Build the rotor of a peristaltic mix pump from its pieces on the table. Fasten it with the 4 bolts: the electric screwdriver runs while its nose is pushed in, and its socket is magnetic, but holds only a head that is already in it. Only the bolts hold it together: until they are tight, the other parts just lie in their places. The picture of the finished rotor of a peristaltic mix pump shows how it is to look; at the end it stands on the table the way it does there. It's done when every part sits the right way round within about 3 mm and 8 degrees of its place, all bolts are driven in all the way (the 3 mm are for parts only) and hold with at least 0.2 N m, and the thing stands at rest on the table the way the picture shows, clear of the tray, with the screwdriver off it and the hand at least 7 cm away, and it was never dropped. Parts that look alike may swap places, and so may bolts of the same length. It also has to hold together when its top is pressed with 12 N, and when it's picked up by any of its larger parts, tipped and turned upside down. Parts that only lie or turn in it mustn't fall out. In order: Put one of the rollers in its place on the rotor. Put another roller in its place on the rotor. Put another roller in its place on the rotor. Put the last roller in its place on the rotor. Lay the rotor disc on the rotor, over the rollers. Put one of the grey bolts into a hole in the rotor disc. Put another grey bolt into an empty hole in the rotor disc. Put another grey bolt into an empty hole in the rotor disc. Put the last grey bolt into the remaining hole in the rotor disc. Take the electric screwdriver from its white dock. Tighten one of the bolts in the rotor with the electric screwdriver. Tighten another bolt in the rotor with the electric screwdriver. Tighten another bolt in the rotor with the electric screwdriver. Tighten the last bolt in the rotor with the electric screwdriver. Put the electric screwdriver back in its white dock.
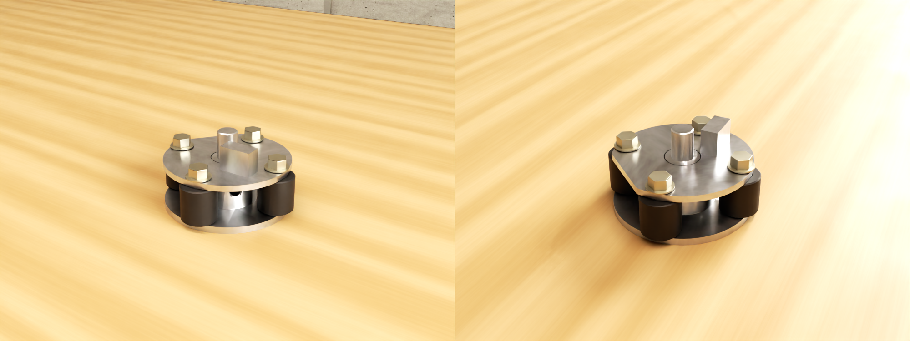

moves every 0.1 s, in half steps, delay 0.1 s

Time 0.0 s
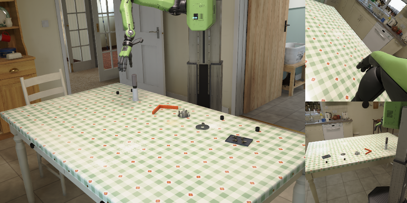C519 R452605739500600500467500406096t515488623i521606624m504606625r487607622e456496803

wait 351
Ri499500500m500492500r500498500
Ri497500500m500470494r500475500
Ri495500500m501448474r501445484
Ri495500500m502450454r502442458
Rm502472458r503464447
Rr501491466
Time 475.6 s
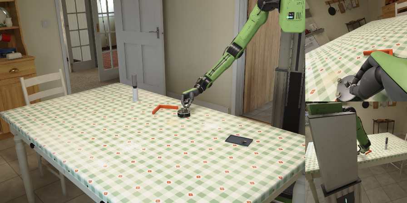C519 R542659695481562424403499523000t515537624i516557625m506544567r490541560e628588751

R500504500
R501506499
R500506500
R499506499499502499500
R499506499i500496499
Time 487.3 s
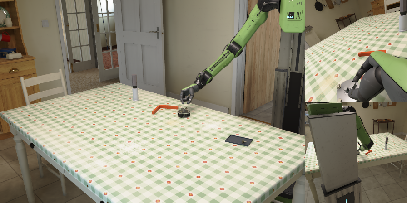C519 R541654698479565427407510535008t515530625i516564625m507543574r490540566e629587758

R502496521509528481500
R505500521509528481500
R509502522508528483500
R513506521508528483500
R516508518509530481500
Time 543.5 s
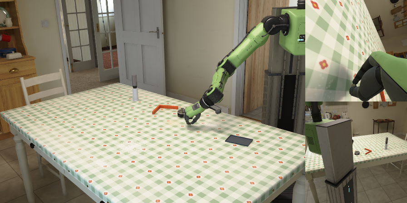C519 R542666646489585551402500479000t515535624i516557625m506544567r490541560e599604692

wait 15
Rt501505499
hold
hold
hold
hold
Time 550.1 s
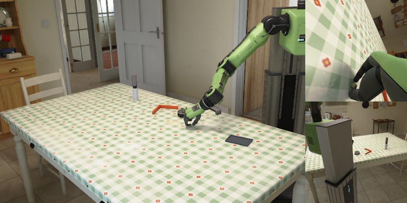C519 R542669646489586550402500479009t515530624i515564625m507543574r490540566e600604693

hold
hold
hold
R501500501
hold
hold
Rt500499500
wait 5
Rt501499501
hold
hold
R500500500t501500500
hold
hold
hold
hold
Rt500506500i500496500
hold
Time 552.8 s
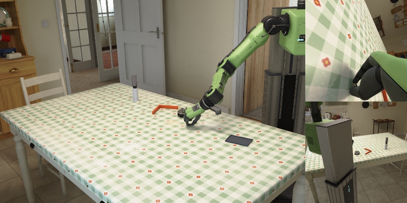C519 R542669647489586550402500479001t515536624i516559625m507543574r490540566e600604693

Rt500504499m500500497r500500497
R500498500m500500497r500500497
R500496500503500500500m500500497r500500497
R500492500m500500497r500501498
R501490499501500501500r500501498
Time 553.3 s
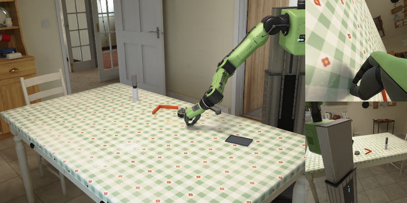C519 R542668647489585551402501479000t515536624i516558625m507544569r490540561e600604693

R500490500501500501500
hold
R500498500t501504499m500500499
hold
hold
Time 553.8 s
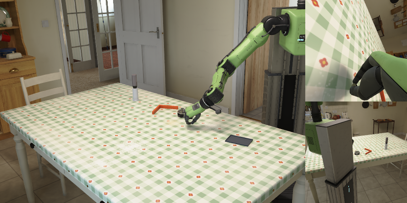C519 R542667647489585552402500479000t515536624i516558625m507544567r490541560e599604693

hold
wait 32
R500498500
R499486499504500501500
R494472500506500503500
R484462499504502507500
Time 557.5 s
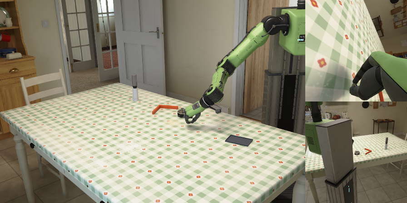C519 R542665647489584553402500479000t515536624i516558625m507544567r490541560e599603693

R476460502499502510500
R473466502497502511500
R479476502497502509500
R487486502
R494494500500500503500
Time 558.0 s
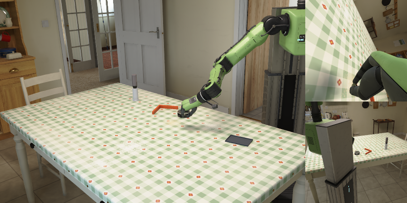C519 R536656647483583552402492480000t515536624i516558625m507544567r490541560e595599694

hold
hold
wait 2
R501500499 B499500503
R505498491500498500500 B496500510
R509496481499496499500 B491500519
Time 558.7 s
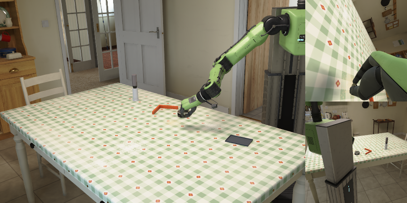C519 R536656646482583552402492479000t515536624i516558625m507544567r490541560e595599693

R515494473497494497500 B487500527
R518492470497492497500 B484500534
R519492468498492496500 B480499542
R519494468498492496500 B477499550
R520494470497492497500 B474499555
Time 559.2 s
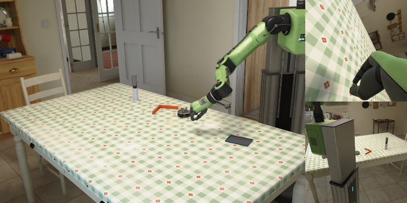C519 R548655628477585547407495463000t515536624i516558625m507544567r490541560e599600686

R518496476497492497500 B471499561
R519496477498492496500 B468498568
R522496477498494496500 B466498574
R521496481498494496500 B465498576
R517498488t500503499 B465497579
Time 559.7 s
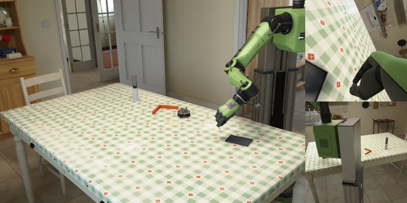C519 R578653602467587536423498436000t515537624i516558625m507544567r490541560e609601674

R514498491499496499500 B464497582
R513498493499496499500 B463497582
B463497580
R500500500500500500500 B463497580
R497502500 B464497577
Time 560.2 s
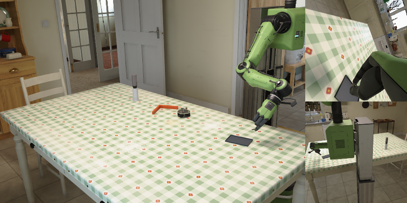C519 R618653587459588523449499414000t515536624i516558625m507544567r490541560e623602666

R493502502500502500500 B467497574
R487502502500504503500 B469497570
R484502502500504503500 B470498564
R479504502499504504500 B473498558
R473504502497506503500 B476498553
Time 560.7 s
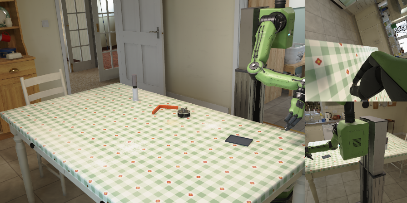C519 R651653586453587512473498404000t515537624i516558625m507544567r490541560e636602663

R475504501499508504500 B479498546
R472504501499508504500 B483499537
R466504501497508506500 B487499529
R462506500497508506500 B491499522
R463506501497508506500 B494499514
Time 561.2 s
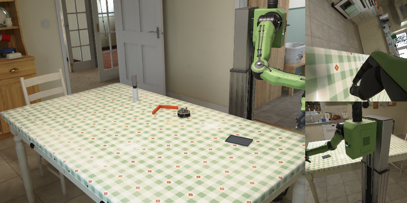C519 R663654589449586506482496402000t515537624i516558625m507544567r490541560e641600663

R465506499496508504500
R467506499496508504500 B496499501
R472506501499506504500 B490499499
R479502502499504504500 B482499496
R479500505497504503500 B476499491
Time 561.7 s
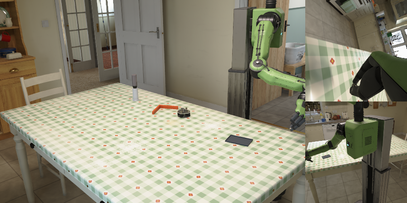C519 R656656591446584506478493403000t515537624i516558625m507544567r490541560e637599665

R477502503497504503500 B469500486
R477504501497504503500 B463500482
R480502500497504503500 B458501481
R487500502499504501500 B452501480
R492500503 B447501479
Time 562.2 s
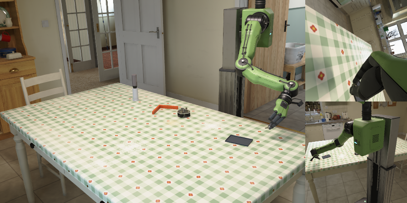C519 R631657601444583508472490404000t515537624i516558625m507544567r490541560e617598675

R494500503 B442502479
R494500503499500501500 B438502477
B435502479
R500498503 B433503479
B430503479
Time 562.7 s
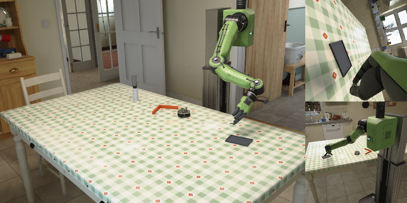C519 R588657624445582512465490407000t515537624i516558625m507544567r490541560e576598701

R501500501 B428503481
R506498500500500500500 B427503482
B426503482
R506498500 B427502484
R506498500500498500500 B428502485
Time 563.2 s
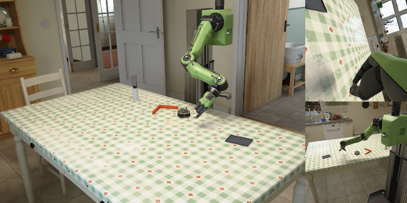C519 R548657649446583516458490410000t515537624i516558625m507544567r490541560e546598724

B430502484
B432502484
R503500500 B436502486
B439502487
R507500498 B442502488
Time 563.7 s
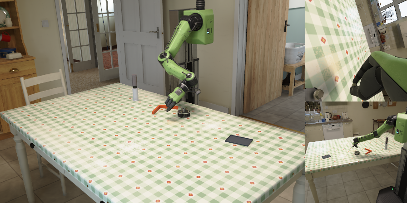C519 R510657679447583519453490412000t515537624i516558625m507544567r490541560e513598754

R507498498 B447501489
R507498498500498500500 B452501490
R508500497 B457501490
R506500497 B463501492
R507498496 B470501494
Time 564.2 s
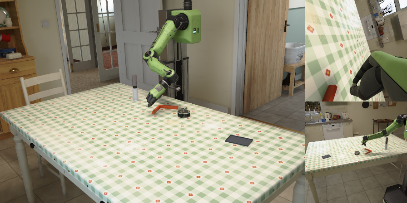C519 R484656702448583521450491414000t515537624i516558625m507544567r490541560e489598777

R510498496500500500500 B476501496
R511500497500498500500 B482501498
R511500497 B489501499
R508498497501498501500 B496501500
hold
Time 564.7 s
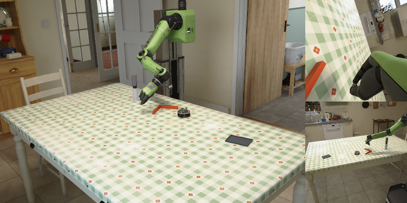C519 R475656711450584522449491414000t515537624i516558625m507544567r490541560e480598787

hold
R499502501
hold
hold
hold
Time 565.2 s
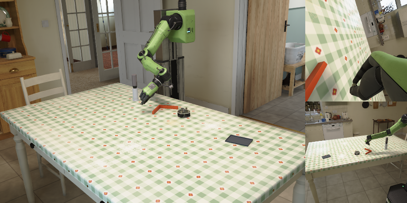C519 R476656711449583522450492414000t515537624i516558625m507544567r490541560e480599786

hold
R501500499
R503498500500500500500
R500500500 B500500500
hold
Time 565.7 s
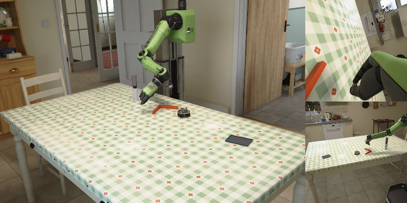C519 R476656711449583522450492414000t515537624i516558625m507544567r490541560e480599786

R499500501
hold
hold
R501498499
R513496493496502496500
R527492487491504492500
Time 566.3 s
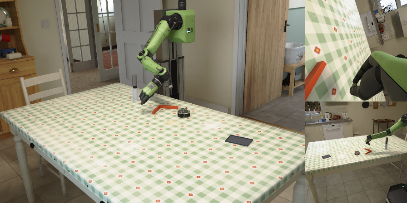C519 R476656711450584522449492414000t515537624i516558625m507544567r490541560e480598786

R541490481484506485500
R552490475480508481500
R557494475477510478500
R560496477477510475500
R562496479478510476500
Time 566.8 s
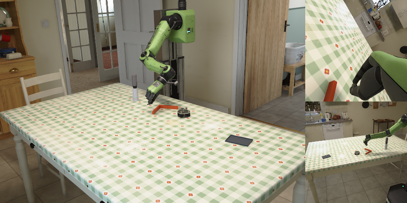C519 R489654705465593510441487420000t515537624i516558625m507544567r490541560e484600785

R560494477478508476500
R562494479478510474500
R562494481478510474500
R560494480481510474500
R560492480481510474500
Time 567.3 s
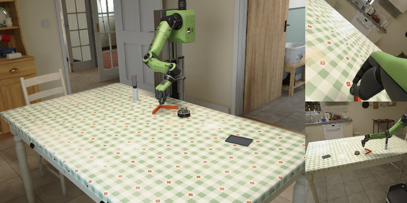C519 R508653698491599491430487429000t515537624i516558625m507544567r490541560e491604784

R562490481481510474500t501503499
R562490484482510472500
R560494486484510471500
R556502487487508473500
R545506490490506479500t500503499
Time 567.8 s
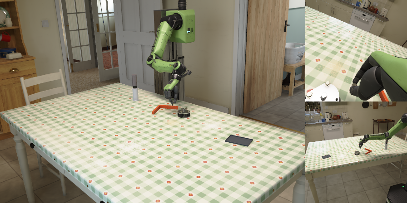C519 R524651693512596477422495437000t516537624i516558625m507544567r490541560e496606783

R528506494494504486500
R516504498497502492500
hold
hold
hold
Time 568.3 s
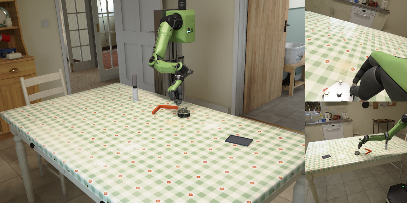C519 R529652692521594472420500439000t515537624i516558625m507544567r490541560e500608784

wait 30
Ri500496499
R501500499501498501500
R507502496501494501500
R511508494501492501500
R510516496501492501500
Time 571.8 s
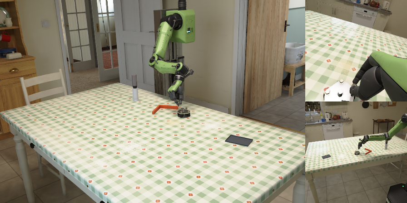C519 R530652691521594474422499437000t515536624i516558625m507544567r490541560e500608784

R504520498501492501500
R501520501500492500500
R500516500
R500508500500498500500
hold
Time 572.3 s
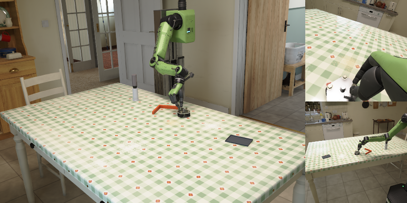C519 R531657691522594476426500433000t515536624i516558625m507544567r490541560e501609784

hold
hold
Rt500503499
hold
hold
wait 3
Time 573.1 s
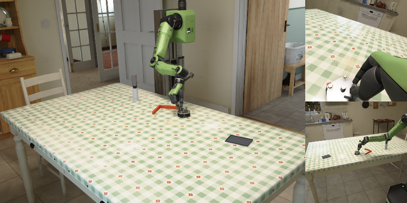C519 R531657691522595476426500433000t515536624i516558625m507544567r490541560e501609784

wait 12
R500502500
R500506500500498500500
R500506500
R500504500
R500504500
hold
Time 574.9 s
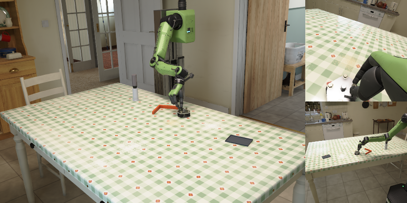C519 R531658691522594476427500432000t515536624i516558625m507544567r490541560e502609784

R500504500500498500500
R501504501
hold
R499504499t500502500
R499504499499500499500
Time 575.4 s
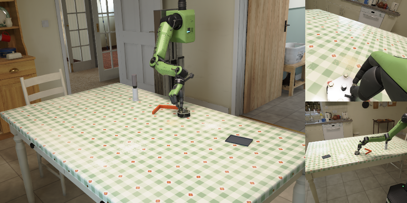C519 R532658691522594476427499431000t515537623i516558625m507544567r490541560e502609784

R497504500496502496500
R496506502491502492500t501502500
R494506503487502488500
R492506506486500486500
R492508506486498486500
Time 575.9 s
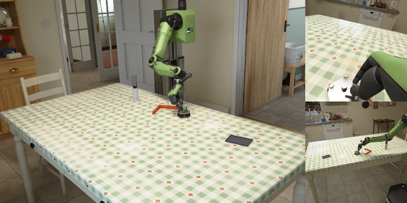C519 R531658691529590468427499432000t515537624i516558625m507544567r490541560e498610786

R492508506486494486500
R492506506486492486500
R493506504487490488500
R493506504487490488500t498502499
R492506506488488486500t497502499
